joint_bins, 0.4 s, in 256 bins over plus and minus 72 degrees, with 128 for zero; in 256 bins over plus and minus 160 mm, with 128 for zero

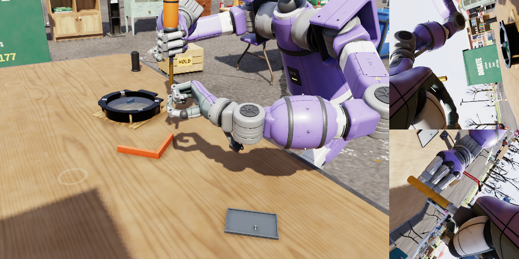R joints 107 26 -60 110 -140 52 126, 615 68 328, 98 13 -15, -16 97 -19, 0, tips 35 63 103, 20 36 71, 5 33 72, -9 29 68. L joints 88 58 -65 94 -4 36 14, 602 114 202, 80 -56 -20, 45 79 -41, 0, tips 18 -40 106, 19 -53 107, 7 -44 69, -10 -41 61. Torso joints 332. Base. Camera 944 815 531, -47 -76 -45, -86 51 2

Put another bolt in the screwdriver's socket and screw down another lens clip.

128 128 128 128 128 128 128 0 128 128 128 128 128 128 128 129 129 128 128 128 135 122 120 124 111 144 124 0 128 128 128 128 128 128 128 128 128 128 128 128 128 128 128 128
